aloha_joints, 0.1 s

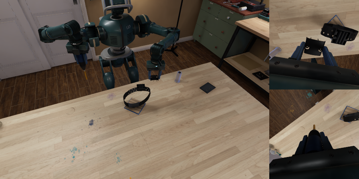R joints 133 62 -103 99 -66 111 -121, 398 -333 1134, 0 -1 -100, 34 94 -1, 38. L joints 98 21 -87 75 -85 96 35, 541 90 994, 3 -1 -100, -32 -95 0, 54. Torso joints 343. Base. Camera 1222 -319 1691, -64 25 -72, 36 93 0
[1.713, 0.369, -1.521, 1.303, -1.487, 1.672, 0.618, 0.49, 2.321, 1.077, -1.801, 1.724, -1.151, 1.945, -2.110, 0.34, 0.343, 0.000, 0.000, 0.000]

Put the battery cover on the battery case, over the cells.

[1.757, 0.275, -1.498, 1.268, -1.461, 1.705, 0.699, 0.44, 2.323, 1.076, -1.800, 1.723, -1.150, 1.947, -2.110, 0.25, 0.343, 0.000, 0.000, 0.000]
